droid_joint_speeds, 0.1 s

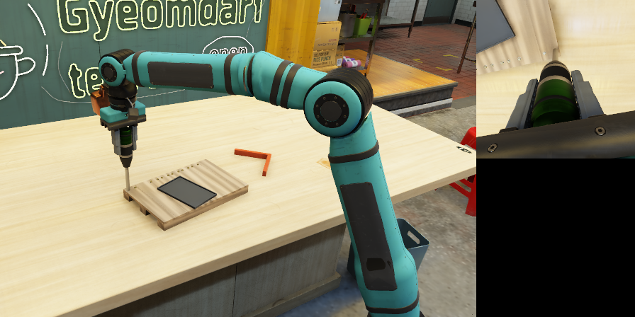R joints -27 19 80 0 81 21, 760 357 166, 1 0 -100, -11 99 0, 38. Base. Camera -257 784 725, 68 -56 -47, -60 -80 7

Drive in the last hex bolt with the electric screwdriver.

[0.00, 0.00, -0.05, 0.00, 0.05, 0.00, 0.80, 0.000, 0.000, 0.00]
